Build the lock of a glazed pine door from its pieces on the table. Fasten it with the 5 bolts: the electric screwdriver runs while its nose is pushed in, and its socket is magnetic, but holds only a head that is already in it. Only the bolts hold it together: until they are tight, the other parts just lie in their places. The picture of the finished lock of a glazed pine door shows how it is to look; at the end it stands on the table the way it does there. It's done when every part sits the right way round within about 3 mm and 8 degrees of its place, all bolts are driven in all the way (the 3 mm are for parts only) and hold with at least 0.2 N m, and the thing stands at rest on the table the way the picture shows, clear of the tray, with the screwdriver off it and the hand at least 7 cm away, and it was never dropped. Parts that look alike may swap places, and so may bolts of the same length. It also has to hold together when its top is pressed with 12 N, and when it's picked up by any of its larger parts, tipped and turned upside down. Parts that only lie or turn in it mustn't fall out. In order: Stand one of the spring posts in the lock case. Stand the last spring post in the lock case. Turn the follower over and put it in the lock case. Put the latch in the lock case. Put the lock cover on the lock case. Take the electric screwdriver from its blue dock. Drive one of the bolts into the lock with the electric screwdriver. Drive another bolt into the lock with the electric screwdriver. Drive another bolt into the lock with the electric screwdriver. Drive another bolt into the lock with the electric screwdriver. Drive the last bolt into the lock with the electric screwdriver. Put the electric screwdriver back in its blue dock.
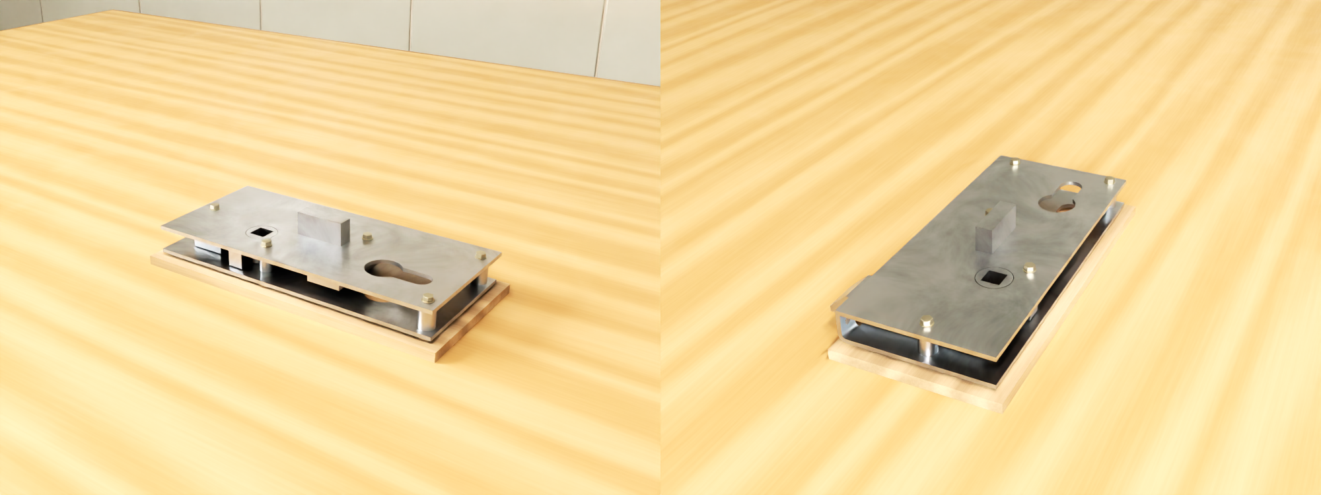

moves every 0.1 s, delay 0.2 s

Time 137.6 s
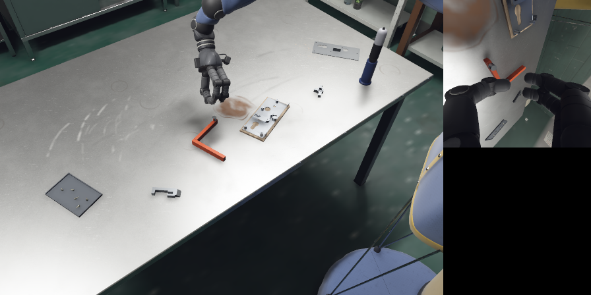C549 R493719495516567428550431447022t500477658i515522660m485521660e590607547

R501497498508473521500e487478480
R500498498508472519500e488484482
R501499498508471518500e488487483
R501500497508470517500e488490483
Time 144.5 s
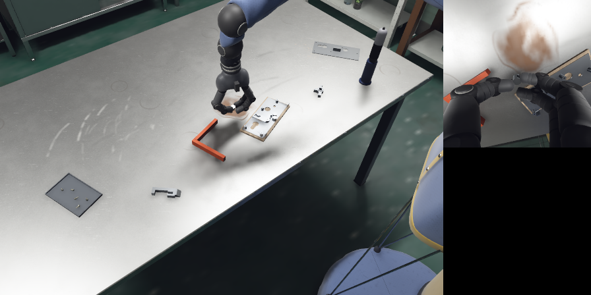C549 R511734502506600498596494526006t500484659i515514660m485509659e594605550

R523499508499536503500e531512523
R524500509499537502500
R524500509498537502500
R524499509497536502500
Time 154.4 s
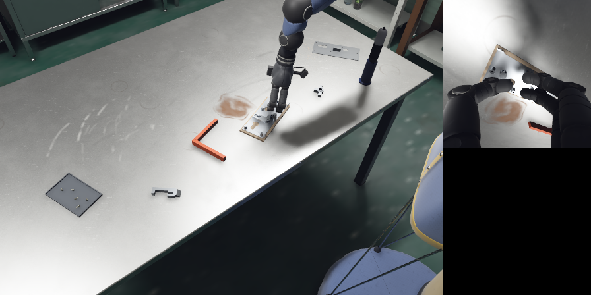C549 R545736508488599490493490401015t500481658i515518661m485517660e639622578

hold
hold
hold
hold
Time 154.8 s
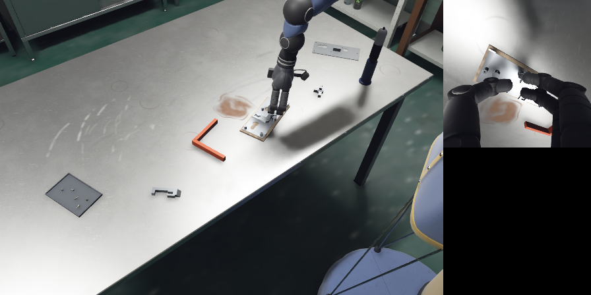C549 R545735506488599490493489401015t500481658i515518661m485517660e638622577

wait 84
R500493499
R500486498
R500479498
R501475499
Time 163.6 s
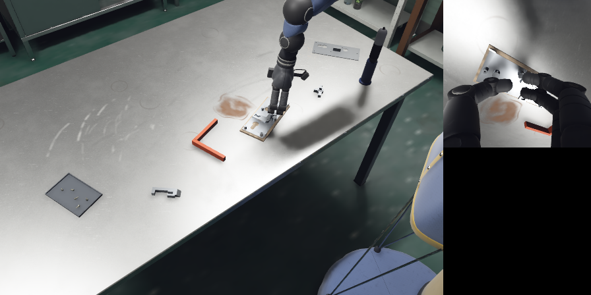C549 R545734506488599490493489401015t500481658i515518661m485517660e638622577

R500473499e504485500
R500474499
R500482499
R500491499
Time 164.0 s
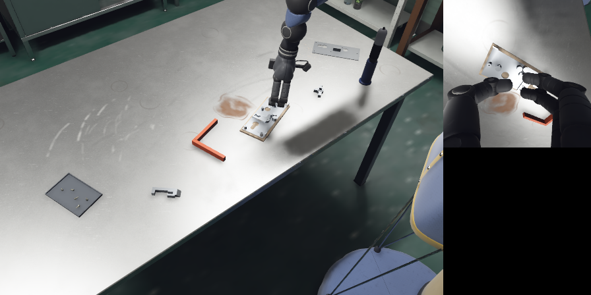C549 R545725506488599490493489401015t500481658i515518661m485517660e639617577

hold
hold
hold
hold
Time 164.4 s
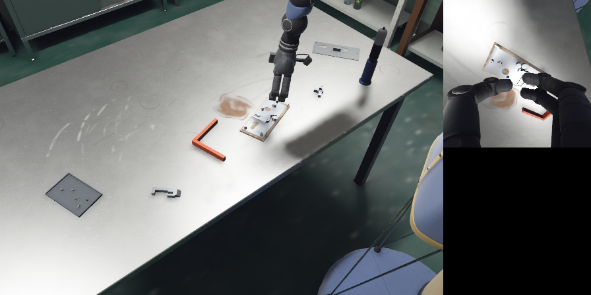C549 R545720506488599490493489401015t500481658i515518661m485517660e640614577

hold
B500500494
B500500480
B500500463
B500500449
B500500442
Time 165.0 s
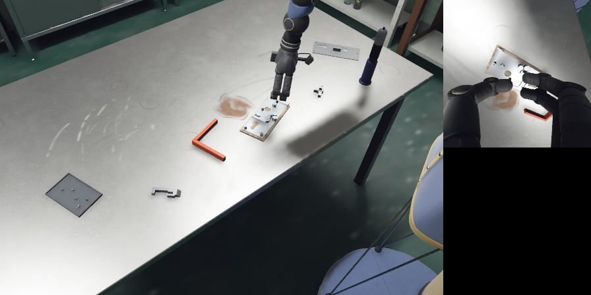C549 R547720507488599490492489401015t500481658i515518661m485517660e644614578

B500500441
B500500449
B500500465
B500500482
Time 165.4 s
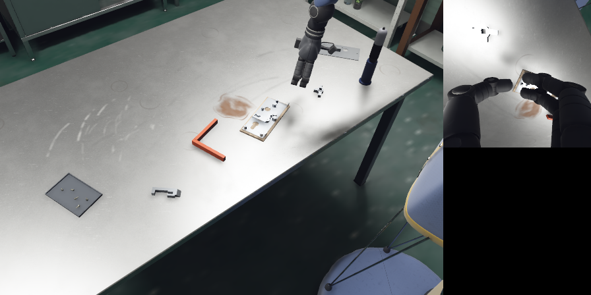C549 R570720527487599493474489404015t500481658i515518661m485517660e676614579

hold
hold
hold
hold
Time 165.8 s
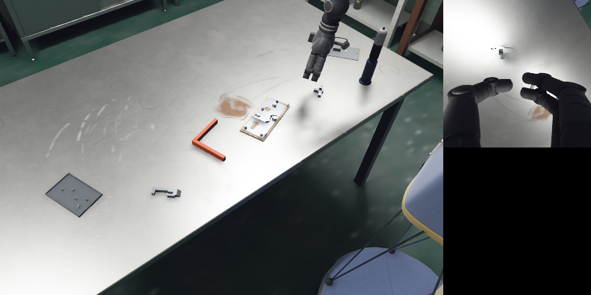C549 R579720533486599493468489406015t500481658i515518661m485517660e689614578

hold
hold
hold
hold
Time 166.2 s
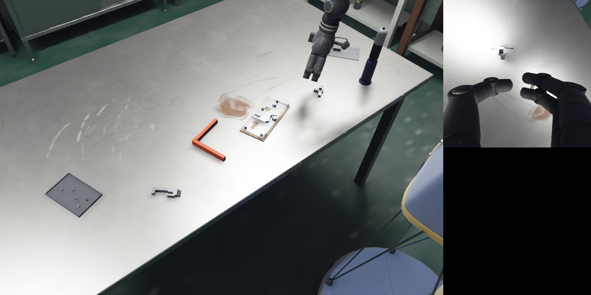C549 R579720533486599493468489406015t500481658i515518661m485517660e689614578

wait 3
Rt500500501m500501501
Rt500490509i500510508m500510509
Rt500469520i500533519m500534520
Rt500446519i500553519m500554519
Rt500442508i500558508m500559508
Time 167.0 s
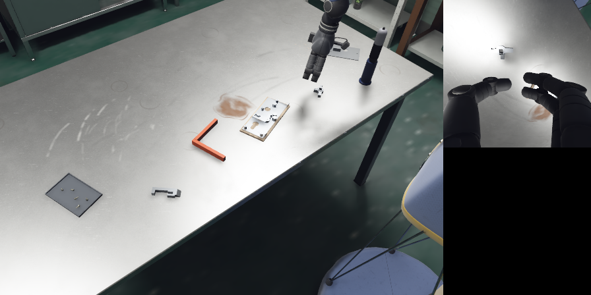C549 R579720533486599493468489406027t500475665i515524666m485523666e689614578

Rt500463499i500539499m500539499
Rt500480496i500520496m500520496
hold
hold
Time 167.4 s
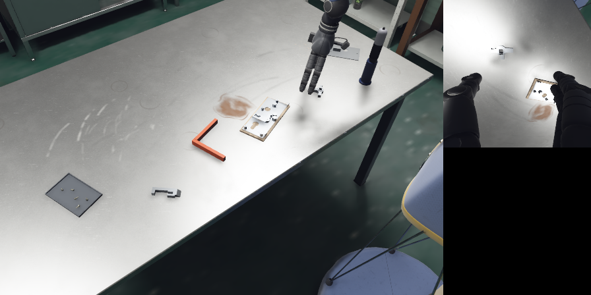C549 R579720533486599493468489406151t500413679i515586680m485586680e689614578

Rt500499499
hold
Rt500507500i500493500m500493500
Rt500512500i500488500m500488500
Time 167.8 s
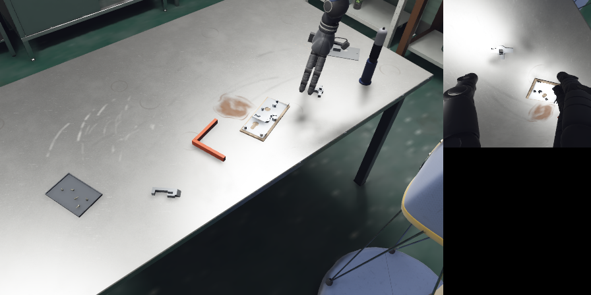C549 R579720533486599493468489406153t500408677i515590678m485590678e689614578

Rt500511500i500489500m500489500
Rt500509499i500490499m500490499
Rt500507499i500490499m500490499
Rt500506500i500489500m500489500
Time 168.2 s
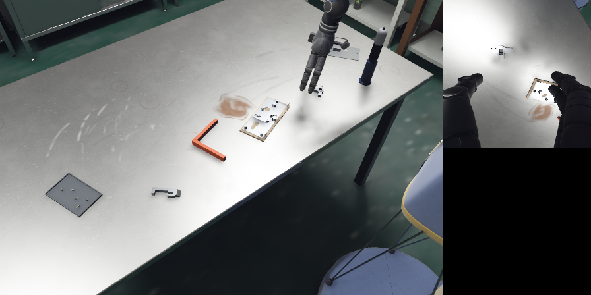C549 R579720533486599493468489406137t500419677i515579679m485579679e689614578

Rt500506500i500488500m500488500
Rt500507500i500488500m500488500
Rt500508500i500489500m500488500
Rt500508500i500488500m500488500
